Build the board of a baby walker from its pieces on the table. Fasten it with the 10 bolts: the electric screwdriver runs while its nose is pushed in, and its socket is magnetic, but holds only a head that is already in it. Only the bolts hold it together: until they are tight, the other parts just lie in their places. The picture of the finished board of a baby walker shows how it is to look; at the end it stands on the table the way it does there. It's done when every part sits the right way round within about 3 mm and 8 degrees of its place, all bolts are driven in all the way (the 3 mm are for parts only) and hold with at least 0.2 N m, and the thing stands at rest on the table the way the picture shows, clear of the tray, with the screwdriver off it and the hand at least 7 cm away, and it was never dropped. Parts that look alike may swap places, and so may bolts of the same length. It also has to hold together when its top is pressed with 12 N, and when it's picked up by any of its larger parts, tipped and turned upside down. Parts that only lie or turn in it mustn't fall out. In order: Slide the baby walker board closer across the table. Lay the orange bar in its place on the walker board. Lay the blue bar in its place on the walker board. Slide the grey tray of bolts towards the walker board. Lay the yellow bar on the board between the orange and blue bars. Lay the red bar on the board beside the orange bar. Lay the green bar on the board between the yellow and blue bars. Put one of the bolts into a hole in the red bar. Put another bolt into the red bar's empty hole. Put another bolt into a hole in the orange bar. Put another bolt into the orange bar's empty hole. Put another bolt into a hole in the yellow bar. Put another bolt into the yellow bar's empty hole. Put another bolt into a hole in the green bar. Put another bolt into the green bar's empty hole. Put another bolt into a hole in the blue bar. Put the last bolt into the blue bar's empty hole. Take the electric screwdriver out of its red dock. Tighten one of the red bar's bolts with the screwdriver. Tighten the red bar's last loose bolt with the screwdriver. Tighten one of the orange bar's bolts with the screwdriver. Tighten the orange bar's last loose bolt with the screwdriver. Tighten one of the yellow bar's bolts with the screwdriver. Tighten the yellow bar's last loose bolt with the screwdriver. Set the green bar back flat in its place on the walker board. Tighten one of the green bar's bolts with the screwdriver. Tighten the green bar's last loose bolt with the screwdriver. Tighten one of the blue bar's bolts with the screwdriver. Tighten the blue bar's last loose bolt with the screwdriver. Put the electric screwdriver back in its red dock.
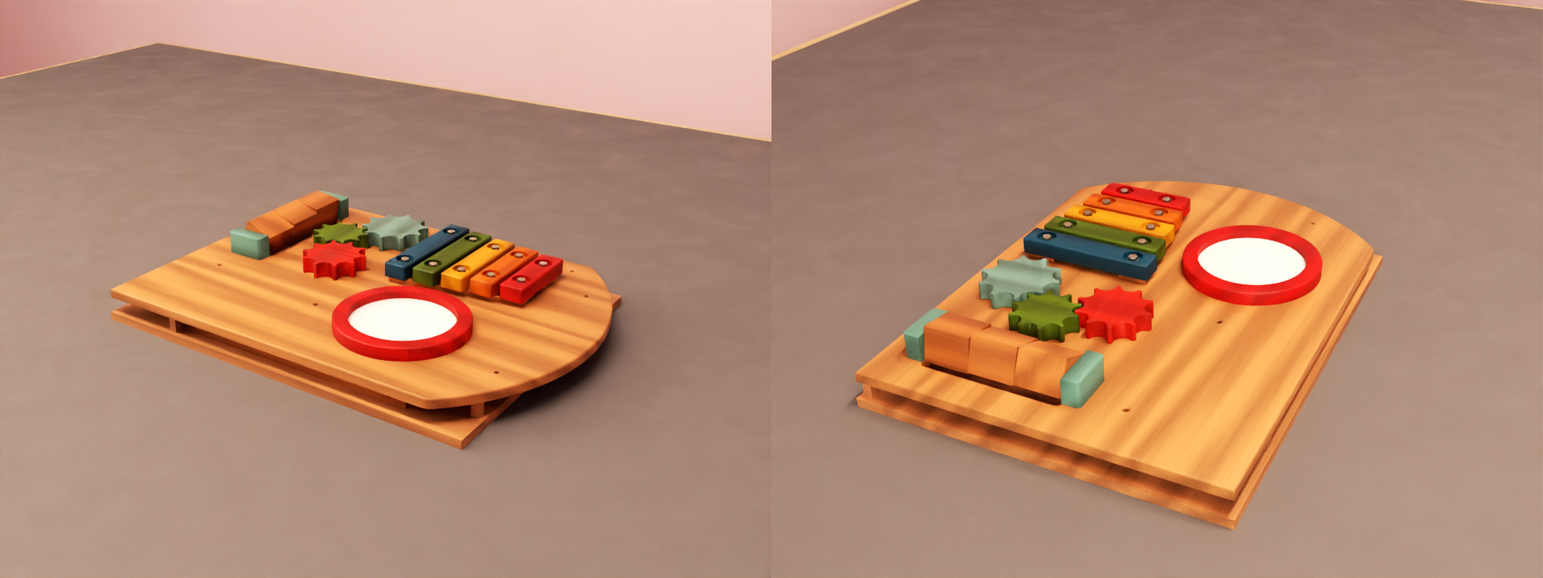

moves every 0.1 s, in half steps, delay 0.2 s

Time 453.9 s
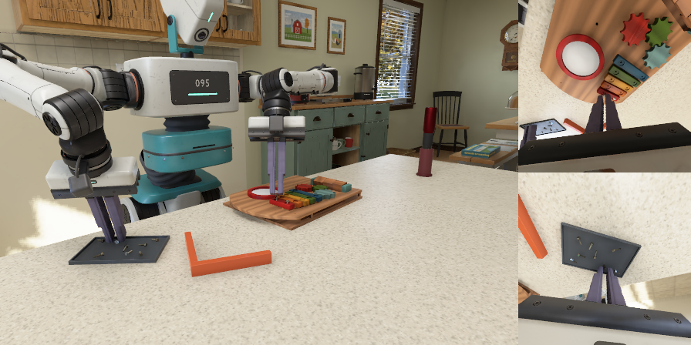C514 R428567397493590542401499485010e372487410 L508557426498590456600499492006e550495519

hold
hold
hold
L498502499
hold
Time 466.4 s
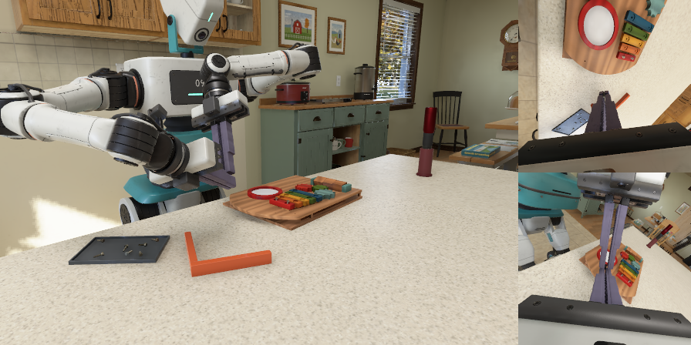C514 R483548422547547575588465467002e386508407 L481544422513583446588465468006e533481503

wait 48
R500500500500500500515
R500500500500500500507
hold
hold
R500500500500500500495
hold
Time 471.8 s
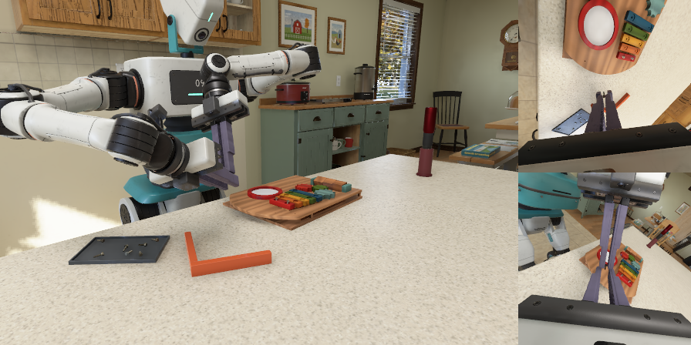C514 R483548422547547575588465467011e386508407 L481544422513583446588465468006e533481503

hold
hold
R498500496 L500496500
R494496489500500500497 L497488500
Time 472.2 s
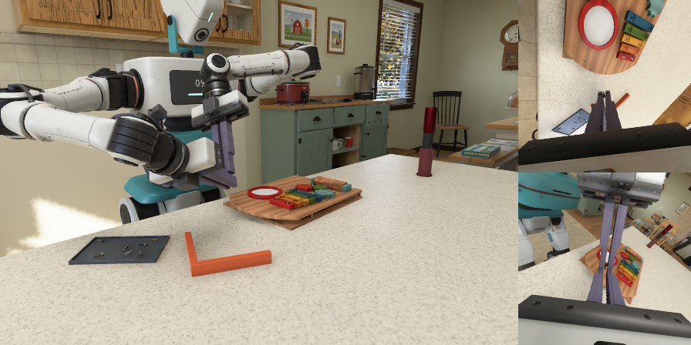C514 R483548422547547575588465467012e386508407 L481543422513583446588465468006e533481503

R486490474500500503500 L504484501500498503500
R473486455498502509500 L531490504499494510500
R458492445494506522500 L560502505498488517500
R443504447489514543500 L578516505502486523500
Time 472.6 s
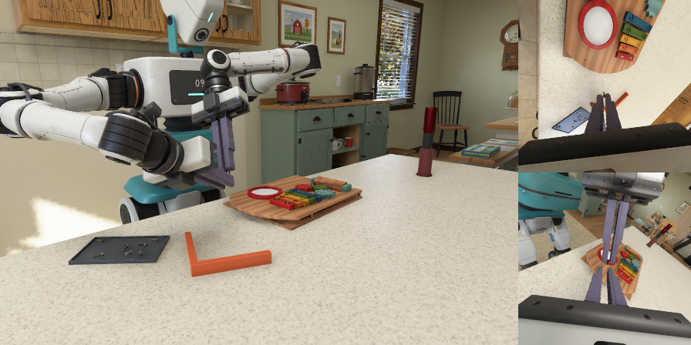C514 R478546414545550573589469466008e386506407 L486541422511583445591469472006e535480505

R433512452486522559500 L587524501503484524500
R432516456483526562500 L591522500500484524500
R433518458479528561500 L589520501502484523500
R434518460477532560500e489456504 L587520501501484520500
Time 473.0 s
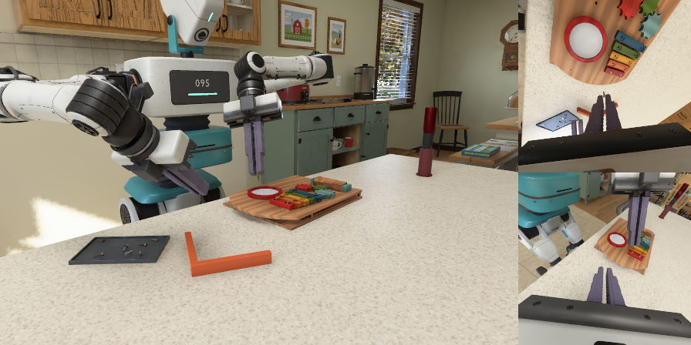C514 R464549404530574560588503452008e383498407 L505546423502585447598487483006e548488517

R435516459476534558500 L574522501501486517500e527522539
R433512458474536554500e492468503 L547532501501490511500
R435512459469536550500 L523534501500496506500
R434514460468538549500 L507530501
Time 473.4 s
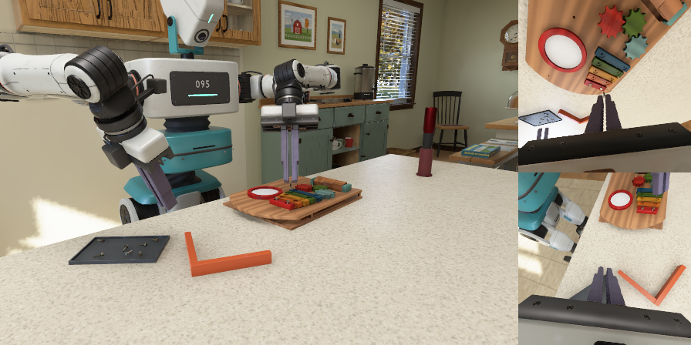C514 R451551396511590541569523431008e380489408 L517550423497585448600498491006e554493525

R435508462465540546500 L503514500
R432508459462540544500
R432512456459540541500
R436516457458538535500
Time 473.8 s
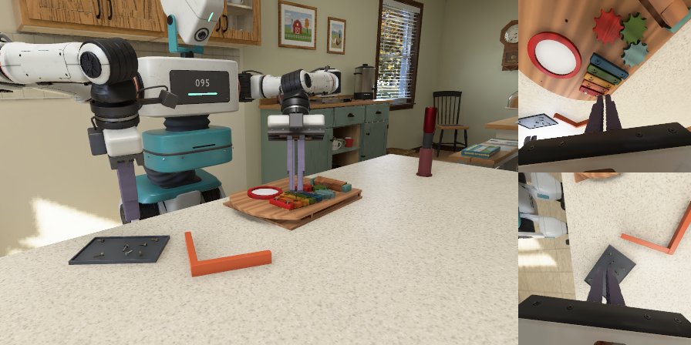C514 R434554386483598513532518407008e378486409 L518555423496585448600499491006e555496526

R448524465465530528500
R465536480477520517500
R481540491488510508500e501504498
R493530496495504503500
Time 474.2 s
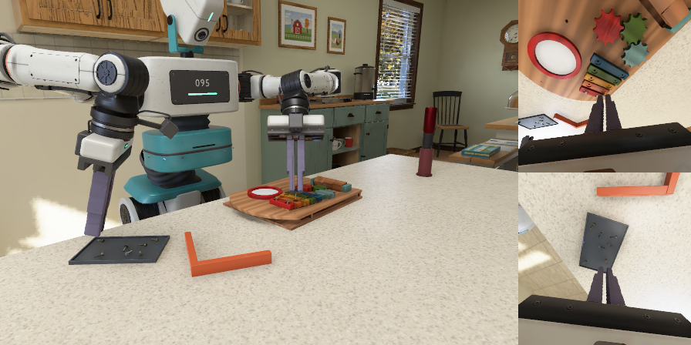C514 R425559380467594497511501401008e377486409 L518555423497585448600499491006e555496526

R498516499
hold
R499502502
hold
